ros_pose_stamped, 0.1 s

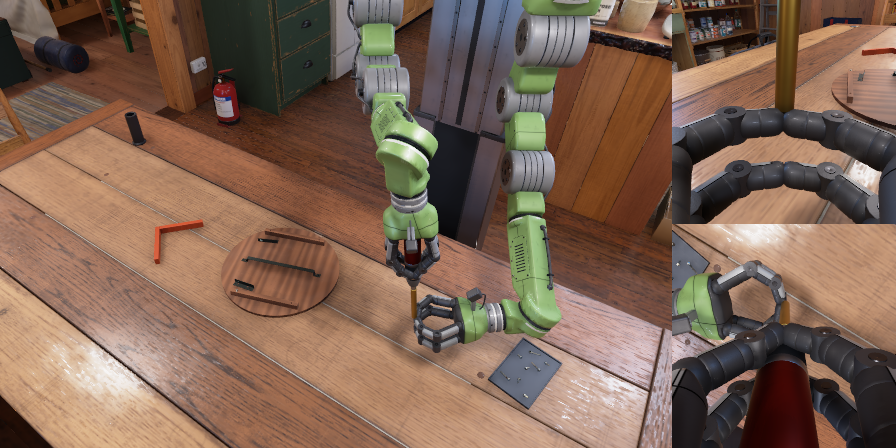R 526 160 1045, -3 14 -99, 51 -85 -14, 0, tips 19 -6 146, 18 6 145, -18 9 146, -18 -11 146. L 525 179 879, 57 -82 -12, -82 -56 -5, 0, tips 18 6 130, 18 -7 131, -18 -5 130, -18 6 130. Base. Camera 1107 384 1710, -61 -42 -68, -56 83 0
right_pose: {position: {x: 0.5260, y: 0.1599, z: 1.0453}, orientation: {x: -0.961, y: -0.266, z: -0.003, w: 0.072}}
right_gripper: {position: 0.0000}
right_thumb: {thumb_x: 0.0192, thumb_y: -0.0055, thumb_z: 0.1456}
right_index: {index_x: 0.0184, index_y: 0.0059, index_z: 0.1450}
right_middle: {middle_x: -0.0184, middle_y: 0.0091, middle_z: 0.1457}
right_ring: {ring_x: -0.0184, ring_y: -0.0108, ring_z: 0.1458}
left_pose: {position: {x: 0.5254, y: 0.1785, z: 0.8787}, orientation: {x: 0.653, y: -0.364, z: 0.597, w: 0.292}}
left_gripper: {position: 0.0000}
left_thumb: {thumb_x: 0.0182, thumb_y: 0.0056, thumb_z: 0.1303}
left_index: {index_x: 0.0184, index_y: -0.0070, index_z: 0.1306}
left_middle: {middle_x: -0.0184, middle_y: -0.0053, middle_z: 0.1299}
left_ring: {ring_x: -0.0184, ring_y: 0.0062, ring_z: 0.1298}
base: {forward: 0.0000, left: 0.0000, turn_left: 0.000}

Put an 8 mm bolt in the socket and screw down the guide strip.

right_pose: {position: {x: 0.5264, y: 0.1604, z: 1.0464}, orientation: {x: -0.950, y: -0.304, z: -0.005, w: 0.070}}
right_thumb: {thumb_x: 0.0180, thumb_y: 0.0034, thumb_z: 0.1413}
right_index: {index_x: 0.0184, index_y: -0.0067, index_z: 0.1389}
right_middle: {middle_x: -0.0184, middle_y: -0.0051, middle_z: 0.1386}
right_ring: {ring_x: -0.0184, ring_y: 0.0035, ring_z: 0.1393}
left_pose: {position: {x: 0.5252, y: 0.1784, z: 0.8787}, orientation: {x: 0.652, y: -0.364, z: 0.597, w: 0.293}}
left_thumb: {thumb_x: 0.0182, thumb_y: -0.0018, thumb_z: 0.1253}
left_index: {index_x: 0.0184, index_y: 0.0053, index_z: 0.1224}
left_middle: {middle_x: -0.0184, middle_y: 0.0063, middle_z: 0.1223}
left_ring: {ring_x: -0.0184, ring_y: -0.0054, ring_z: 0.1223}
